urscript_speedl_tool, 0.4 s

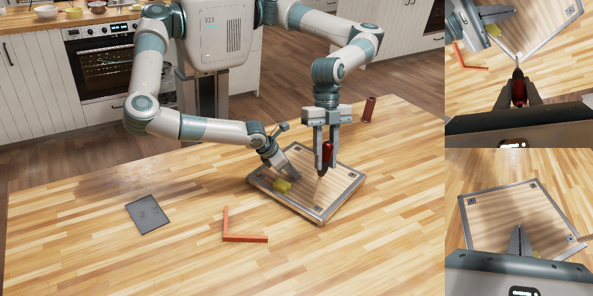R 255 773 912, 62 76 17, 26 0 -96, 2. L 290 606 761, 5 93 -36, 98 3 20, 32. Camera 820, 0 58 81, 100 0 0

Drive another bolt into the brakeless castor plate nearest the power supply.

speedl(in_tool([0.035, 0.003, -0.063, 0.02, 0.00, -0.02]), a=5) # right
rq_move(255) # right
speedl(in_tool([0.143, 0.112, -0.107, 0.13, 0.01, -1.04]), a=5) # left
rq_move(211) # left
